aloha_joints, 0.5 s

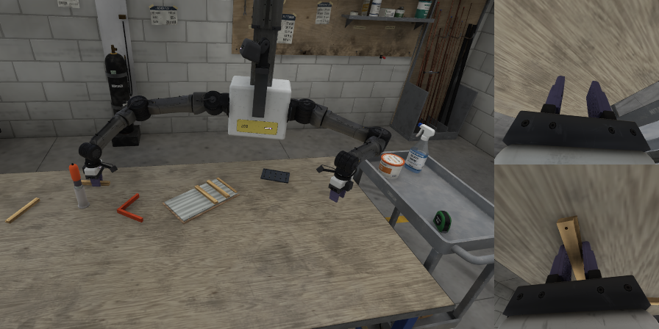R joints 42 84 -63 64 95 -69 62, 366 -749 12, 0 0 -100, 99 10 0, 21. L joints 72 68 -73 112 84 -93 90, 465 371 139, 0 0 -100, -73 68 0, 39. Torso joints 240. Base. Camera 1576 2 969, -84 -2 -54, -7 100 6
[1.265, 1.181, -1.268, 1.953, 1.468, -1.632, 1.570, 0.42, 0.733, 1.464, -1.101, 1.111, 1.666, -1.211, 1.074, 0.23, 0.240, 0.000, 0.000, 0.000]

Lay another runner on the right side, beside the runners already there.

[1.265, 1.181, -1.268, 1.952, 1.469, -1.632, 1.569, 0.42, 0.749, 1.512, -1.082, 1.216, 1.649, -1.247, 1.070, 0.00, 0.240, 0.000, 0.000, 0.000]
